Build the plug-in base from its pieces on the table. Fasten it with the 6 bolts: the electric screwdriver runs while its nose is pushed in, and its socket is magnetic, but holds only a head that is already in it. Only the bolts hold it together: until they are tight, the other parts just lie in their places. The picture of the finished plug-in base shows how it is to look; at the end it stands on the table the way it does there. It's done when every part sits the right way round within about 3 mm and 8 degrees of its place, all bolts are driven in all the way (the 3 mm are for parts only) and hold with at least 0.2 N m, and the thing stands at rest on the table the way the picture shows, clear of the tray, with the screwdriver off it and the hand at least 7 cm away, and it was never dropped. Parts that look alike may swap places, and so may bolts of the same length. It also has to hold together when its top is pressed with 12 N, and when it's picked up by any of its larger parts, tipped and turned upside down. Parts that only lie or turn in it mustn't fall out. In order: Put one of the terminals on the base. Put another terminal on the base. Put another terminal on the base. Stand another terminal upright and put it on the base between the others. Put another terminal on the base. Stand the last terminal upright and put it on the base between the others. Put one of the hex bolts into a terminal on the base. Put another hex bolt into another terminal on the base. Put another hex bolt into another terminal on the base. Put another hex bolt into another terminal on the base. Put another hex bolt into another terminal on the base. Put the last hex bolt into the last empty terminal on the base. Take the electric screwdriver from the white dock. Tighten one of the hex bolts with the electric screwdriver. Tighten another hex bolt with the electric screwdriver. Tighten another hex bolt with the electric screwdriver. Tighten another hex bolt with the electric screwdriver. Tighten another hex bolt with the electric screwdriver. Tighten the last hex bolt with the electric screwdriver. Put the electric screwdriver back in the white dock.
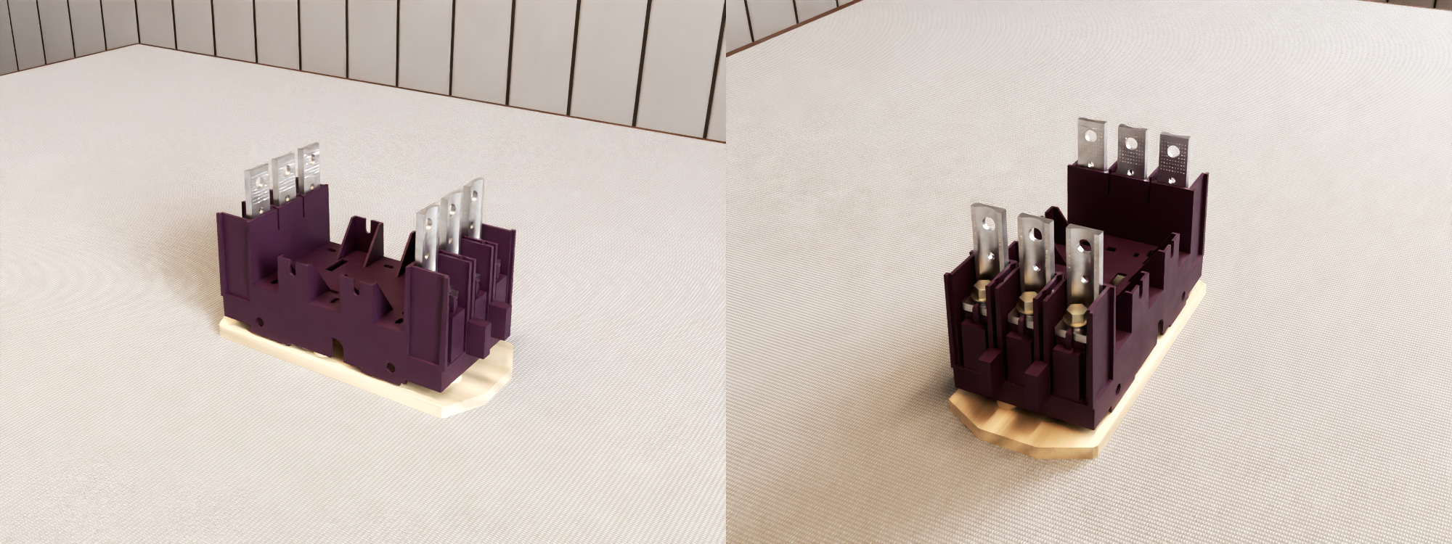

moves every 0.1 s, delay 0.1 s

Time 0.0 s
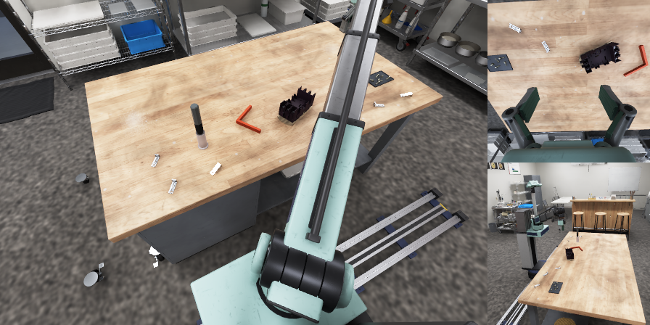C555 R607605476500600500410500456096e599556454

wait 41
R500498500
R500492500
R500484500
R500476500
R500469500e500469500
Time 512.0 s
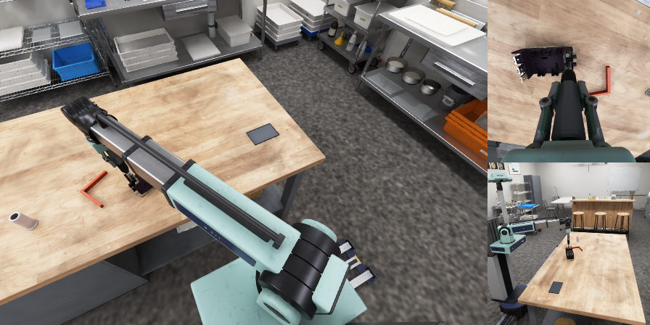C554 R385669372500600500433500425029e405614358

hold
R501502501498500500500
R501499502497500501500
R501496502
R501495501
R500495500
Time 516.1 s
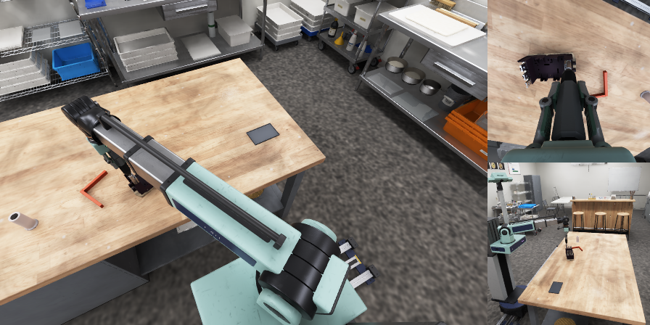C555 R392666369500600499433500426029e412611355

R500502497
R502501499
R503501500
R503501502
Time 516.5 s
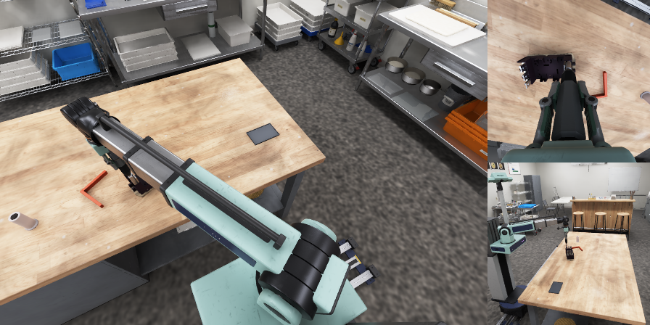C555 R392666368501600499433500426029e412611354

R503501503
R502502503
R501502504
R499502503
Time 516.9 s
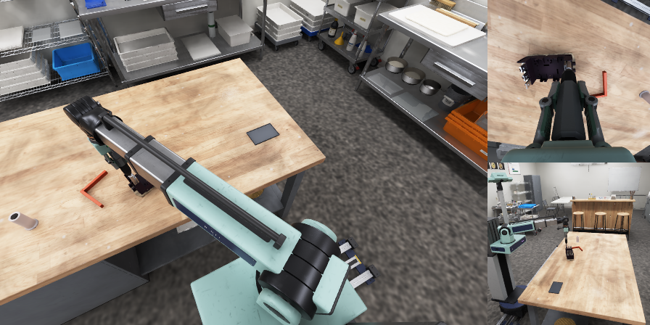C555 R392666369499600498433498426029e413611355

R498501503
R497501502
R497501501
R497502499
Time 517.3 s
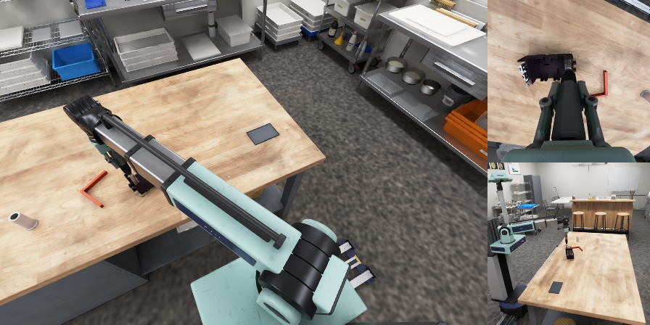C555 R392666370500600498433499426029e412611356

R497500497
R498499497
R500498497
R501498497
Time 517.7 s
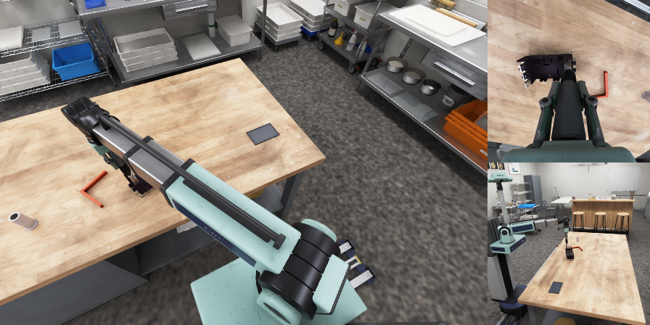C555 R391667369501600499433500426029e411612355

R503499497
R503499498
R502499501
R501499503
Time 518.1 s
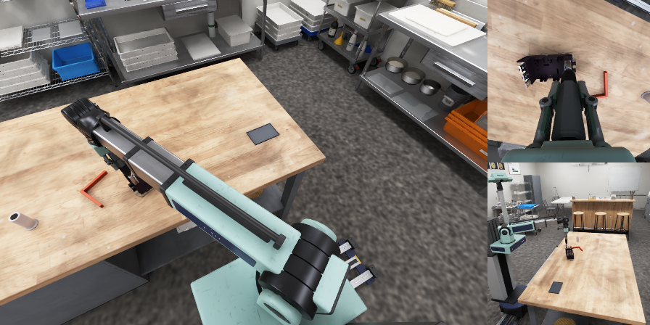C555 R392667368501600500433500426029e412612354

hold
hold
hold
hold
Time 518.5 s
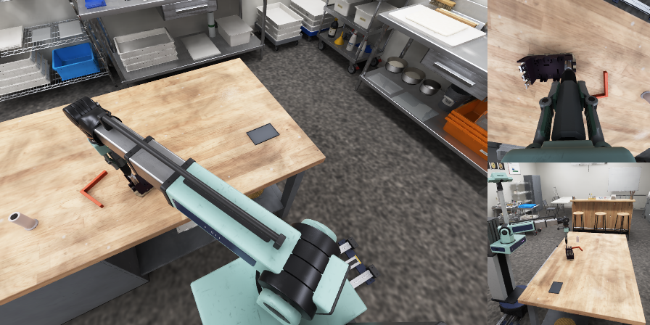C555 R392667369500600499433499426029e412612355

hold
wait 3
R500500500
R500502500
R500504500
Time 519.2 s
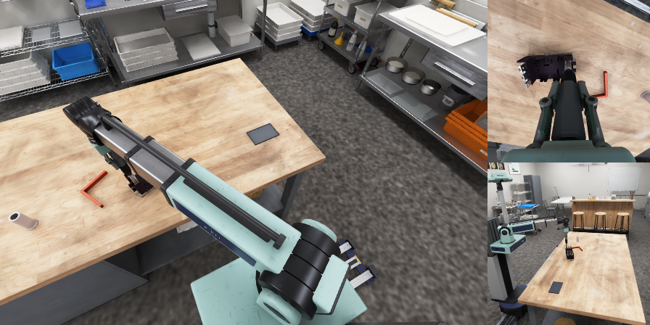C555 R392667369500600499433499426029e412612355

R501505500
R501507500
R500505500
hold
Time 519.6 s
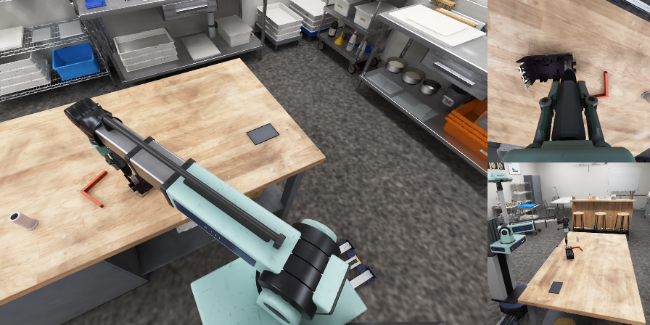C555 R392668369500600499433499426029e412613355

R500503500
R500504500
R500505500
hold
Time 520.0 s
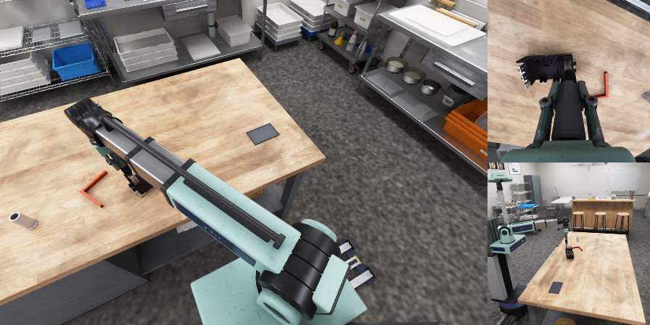C555 R392668369500600499433499426029e412613355

hold
R500504500
hold
R500505500
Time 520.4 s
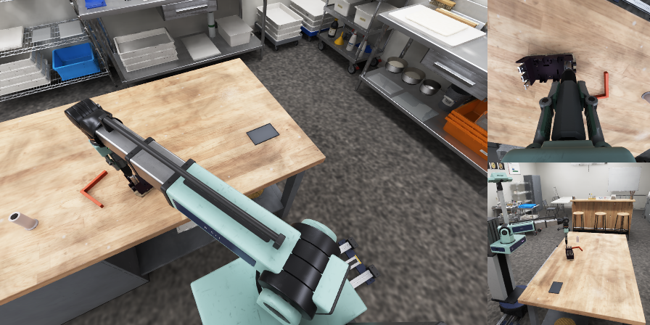C555 R392669369500600499433499426029e412614355

hold
hold
R500504500
R500505500
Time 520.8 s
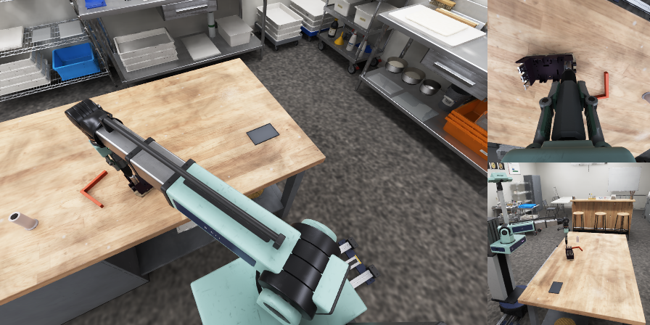C555 R392669369500600499433499426029e412614355

hold
hold
hold
R500505500
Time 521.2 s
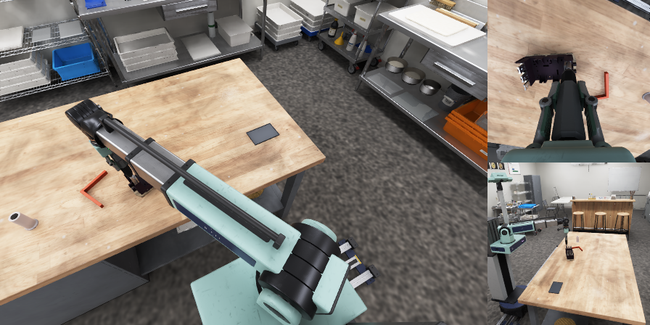C555 R392669369500600499433499426029e412614355

hold
hold
hold
R500504500
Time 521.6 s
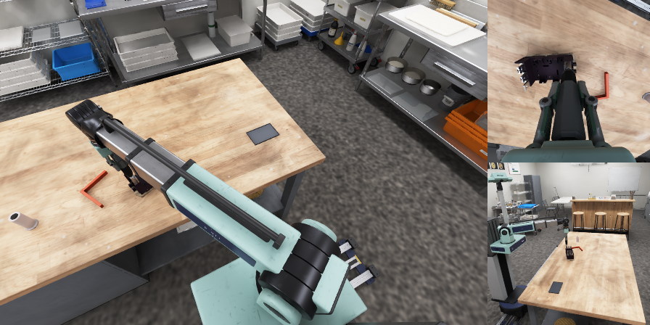C555 R392670369500600499433499426029e412614355

R500505500
hold
hold
hold
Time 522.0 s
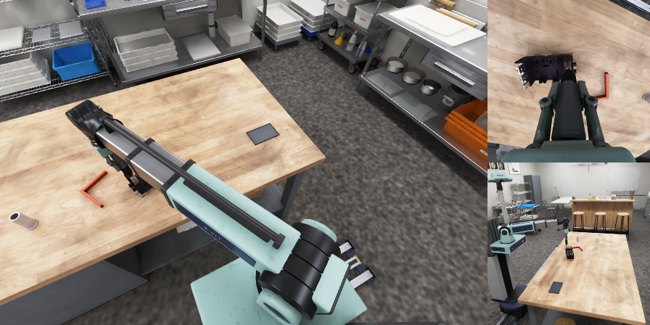C555 R392670369500600499433499426029e412615355

R500505500
hold
hold
hold
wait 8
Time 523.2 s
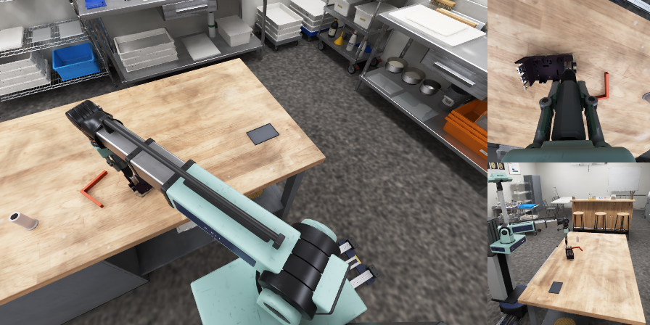C555 R392670369500600499433499426029e412615355

hold
hold
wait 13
R501502501499500501500
R502498502498500501500
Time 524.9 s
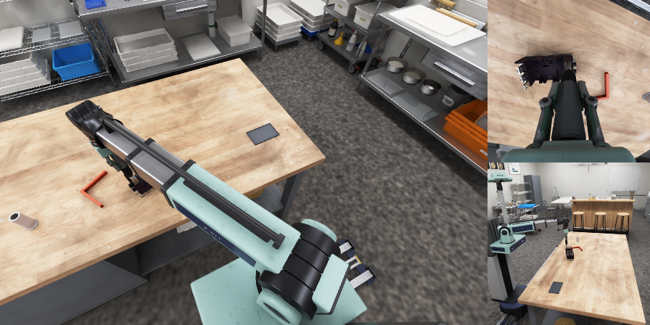C555 R392670369500600499433499426029e412615355

R502495502
R501495501
R501495499
R501492499
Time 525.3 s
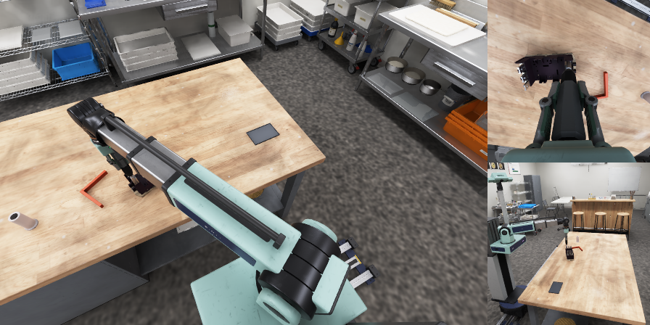C555 R392669369499600497433498426029e413614356

hold
R500496499499500500500
R500498500
R500499500
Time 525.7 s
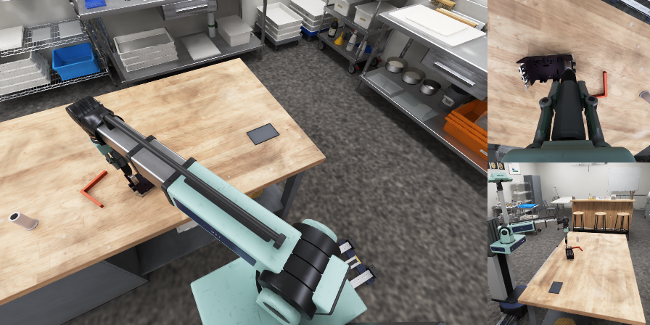C555 R392667369499600497433497426029e413612356

hold
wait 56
R499497499
R499494499501500499500
R498486498
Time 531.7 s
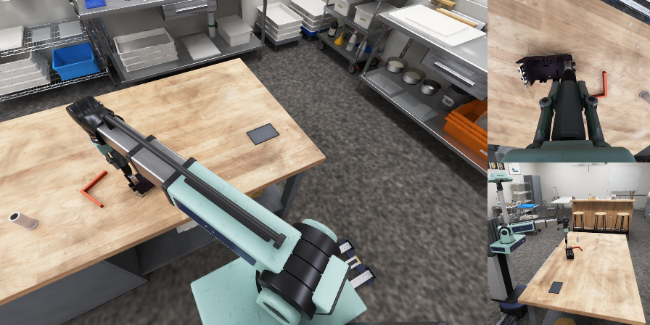C555 R392667369499600497433497426029e413612356

R497476498502500499500
R499467500
R503463504
R512468514
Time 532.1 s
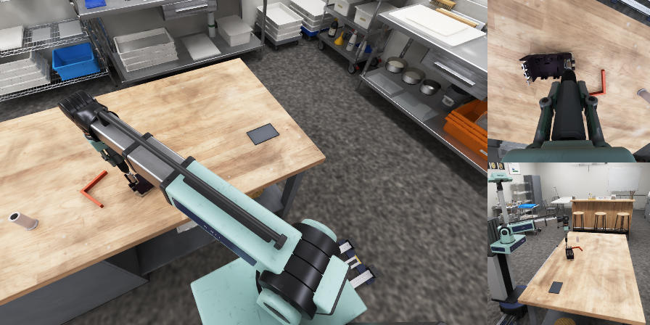C555 R392659369500600499433499426029e412604355

R523478526
R534488537
R541495545
R544498547499500500500
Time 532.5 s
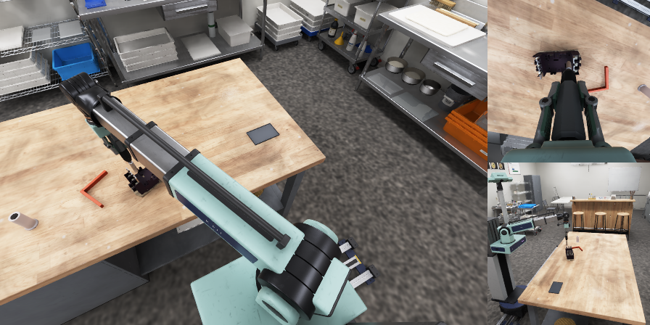C555 R398652376500600499433499426029e417599361

R543501547
R537508540
R527517530
R516525517
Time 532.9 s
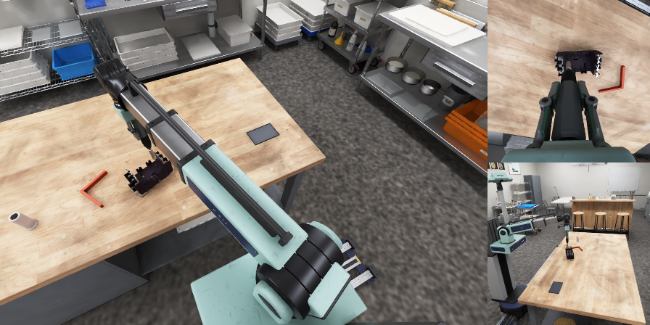C555 R414653393500600497433498426029e432601378

R507529507
R502526501
R499522499
R499514499
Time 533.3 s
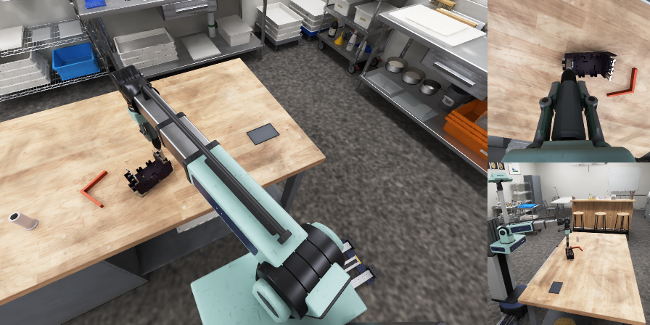C555 R416662396500600498433498426029e433608379

R499509499
R500504500
R501502501
R501501502
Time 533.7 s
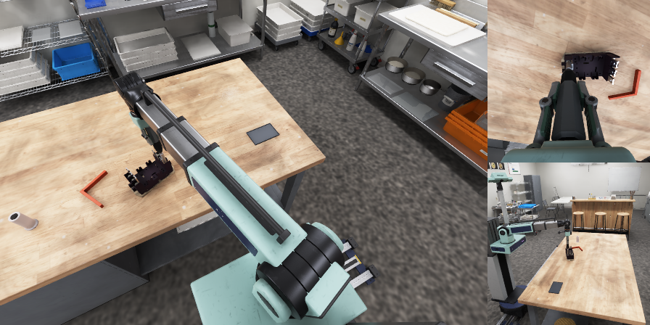C555 R416666396500600498433499426029e433611379

R500501503
R498501502
R497501501
R496501499
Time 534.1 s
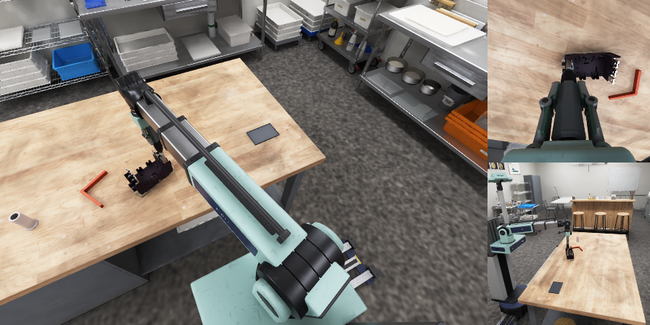C555 R416666397500600497433498426029e433611380

R497502498
R498501497
R500501496
R501501496
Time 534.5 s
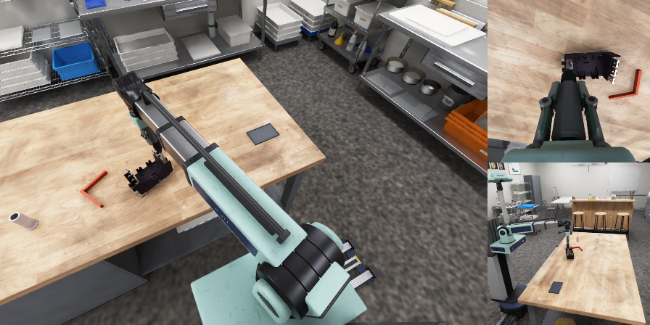C555 R415666396501600498433499426029e432611379

R502502496
R503502497
R503502499
R503501501
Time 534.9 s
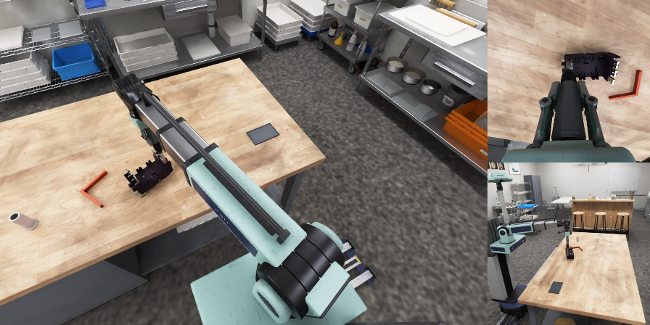C555 R416666395501600499433500426029e433612378

R502501502
R501501502
R500502503
R499502503
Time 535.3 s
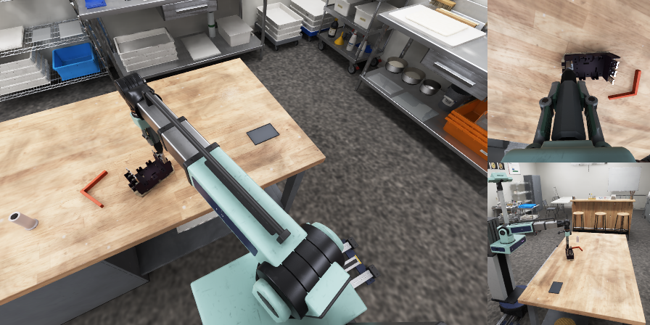C555 R417666396500600498433498426029e434612379

R498500502
R498498500
R499498498
R499498497
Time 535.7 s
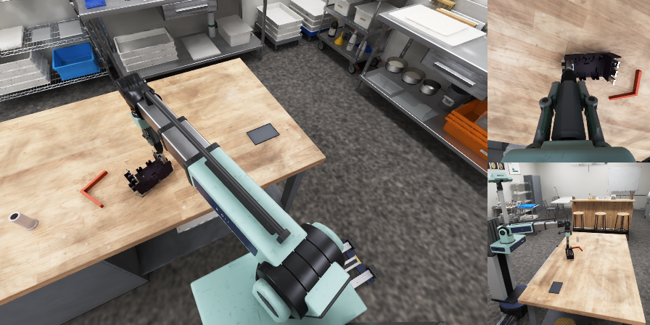C555 R416667397500600497433498426029e433612379

hold
R500499499
hold
hold
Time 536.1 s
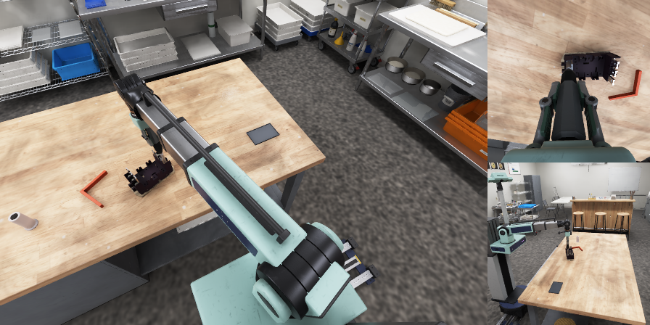C555 R416667396500600498433499426029e433612379

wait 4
R500500500
R500502500
R500504500
R500506499
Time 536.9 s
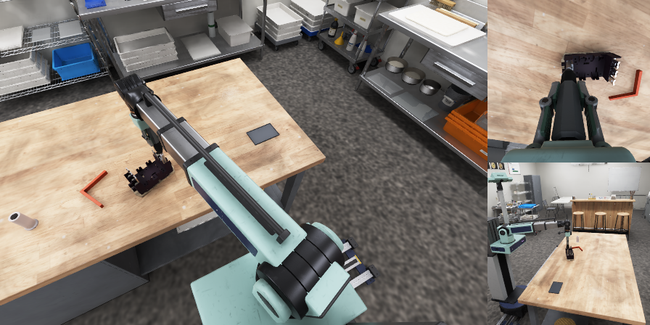C555 R416667396500600498433499426029e433612379

R500507499
R500505500
hold
hold
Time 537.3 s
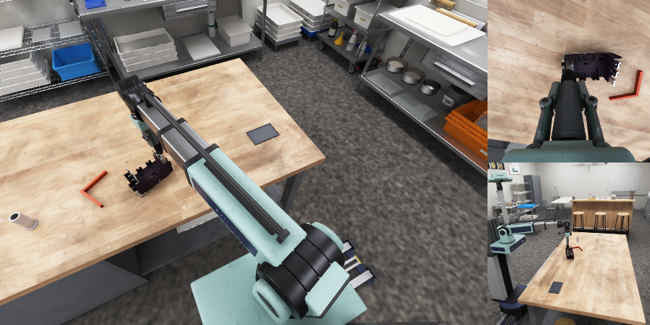C555 R416668396500600498433499426029e433613379

R500504500
R500505499
hold
hold
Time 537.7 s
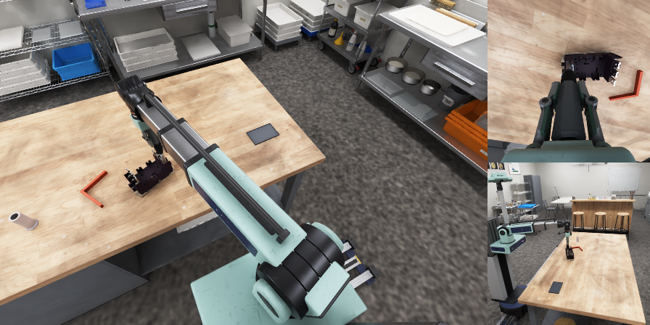C555 R416669396500600498433499426029e433613379

R500504500
hold
R500505500
hold
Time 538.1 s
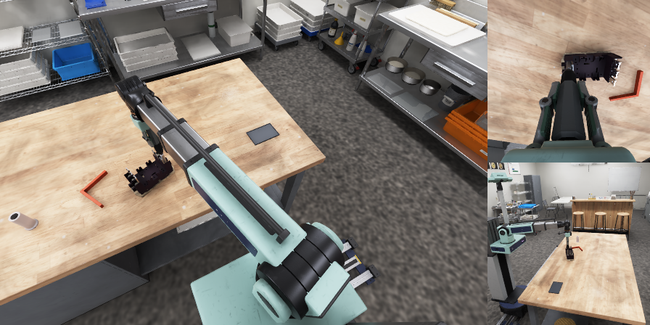C555 R416669396500600498433499426029e433614379

hold
hold
R500504500
R500505500
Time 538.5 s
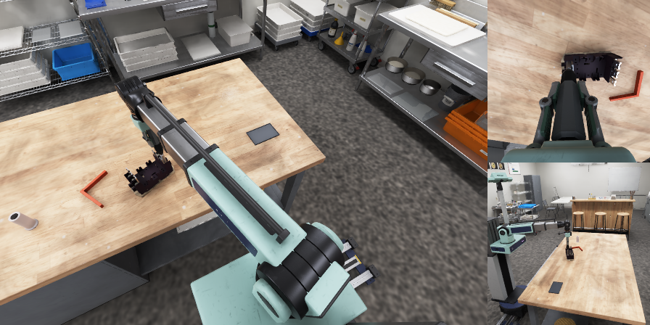C555 R416669396500600498433499426029e433614379

hold
hold
hold
R500505500
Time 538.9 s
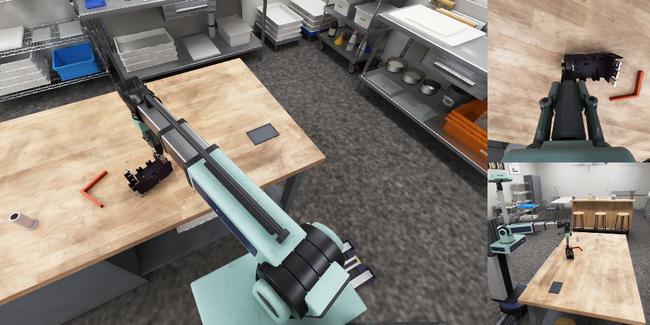C555 R416669396500600498433499426029e433614379

hold
hold
hold
R500505500
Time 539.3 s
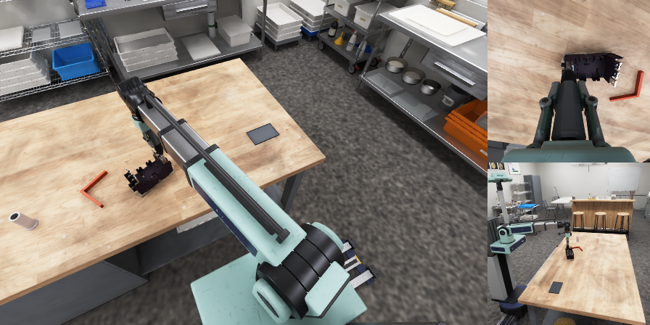C555 R416670396500600498433499426029e433614379

hold
R500505500
hold
hold
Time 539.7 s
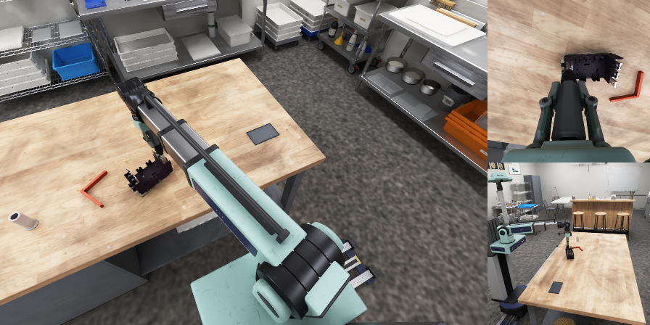C555 R416670396500600498433499426029e432615379

R500505500
hold
hold
hold
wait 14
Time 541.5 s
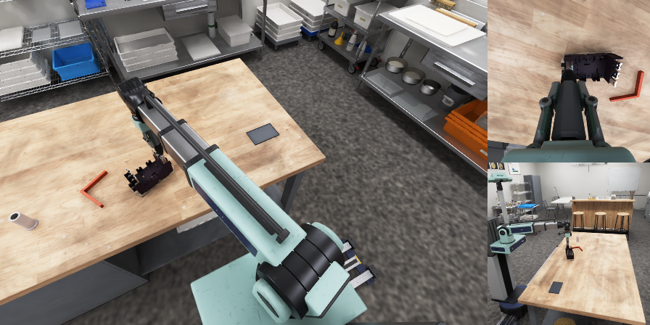C555 R416670396500600498433499426029e433615379

hold
hold
hold
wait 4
R499502499500500499500
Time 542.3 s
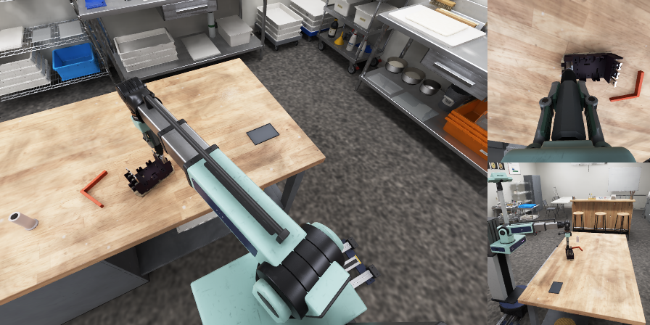C555 R416670396500600498433499426029e433615379

R499498497502500498500
R499495497
R500495498
R501494500
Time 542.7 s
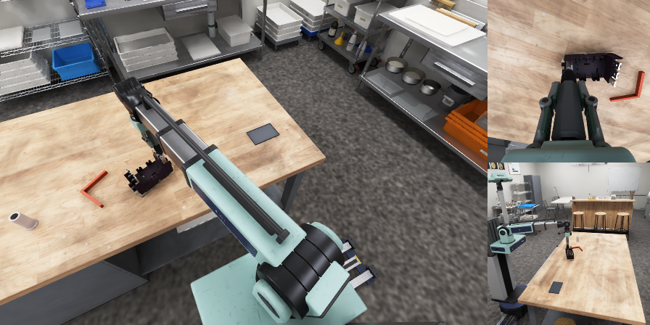C555 R416669395501600500433501426029e432614377

R501492500
R501492500
hold
hold
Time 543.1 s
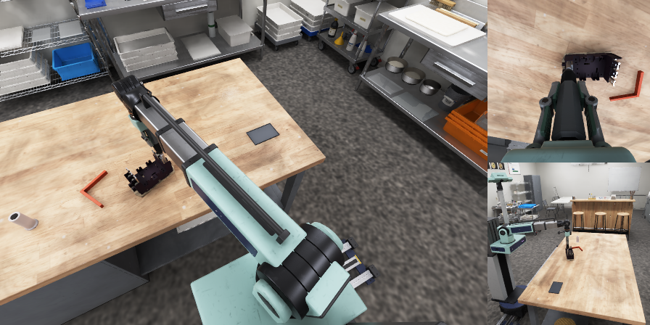C555 R416667395502600500433501426029e432612377

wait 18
R501498500
R501495501
R500492503499500501500
R498488506
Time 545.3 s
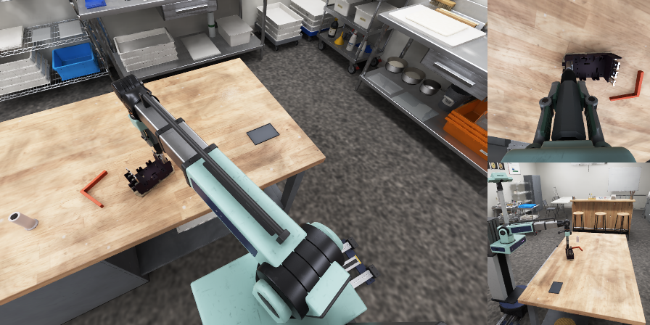C555 R416666395502600500433501426029e432611377

R493490510499500501500
R488494513
R486501511
R489506507
